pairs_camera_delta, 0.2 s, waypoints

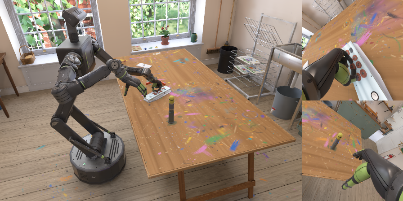R -96 -39 1271, 3 84 55, 100 -3 -1, 96, tips 15 -12 123, 21 106 124, 4 106 125, -13 107 122, -28 104 102. L 51 -80 1838, 0 86 51, -78 32 -54, 10, tips 17 -29 107, 18 -64 108, 7 -44 69, -10 -41 61, -21 -40 55. Base. Camera 980, -3 -84 -55

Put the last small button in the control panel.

R: position x=+0 y=+0 z=+0 rotation rx=+0.0 ry=+0.0 rz=+0.1 | L: position x=+1 y=+2 z=+1 rotation rx=-1.3 ry=+0.6 rz=-0.9 grip=-10 thumb thumb_x=+0 thumb_y=-3 thumb_z=-3 index index_x=+1 index_y=+5 index_z=-2 middle middle_x=+0 middle_y=+0 middle_z=-1 ring ring_x=+0 ring_y=+0 ring_z=+0 little little_x=+1 little_y=+0 little_z=-1 | base forward=+0 left=+0 turn_left=+0.0
